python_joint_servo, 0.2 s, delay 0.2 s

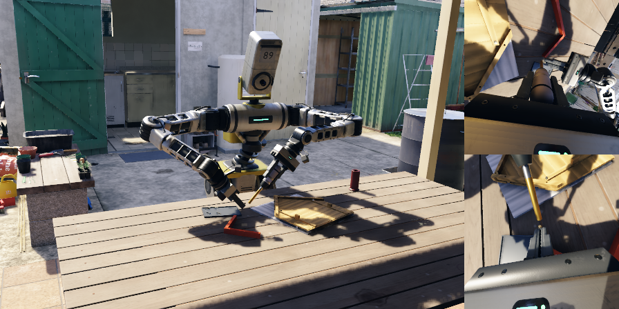R joints 91 72 -115 110 -55 47 -74, 379 -211 59, 1 66 -75, 100 -2 0, 2. L joints 89 24 -93 107 -85 46 80, 386 -95 157, 0 -66 -75, 0 -75 66, 32. Torso joints 340. Base. Camera 1786 -891 666, -88 40 -25, 41 91 3
right.servo_j([1.596, 1.262, -2.011, 1.919, -0.953, 0.821, -1.300])
right.gripper.move(0.002)
left.servo_j([1.558, 0.420, -1.621, 1.866, -1.486, 0.809, 1.403])
left.gripper.move(0.032)
torso.move(0.340)
base.move(0.000, 0.000, 0.000)

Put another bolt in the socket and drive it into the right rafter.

right.servo_j([1.585, 1.242, -2.014, 1.901, -0.926, 0.816, -1.338])
right.gripper.move(0.000)
left.servo_j([1.556, 0.422, -1.622, 1.866, -1.487, 0.807, 1.401])
left.gripper.move(0.022)
torso.move(0.342)
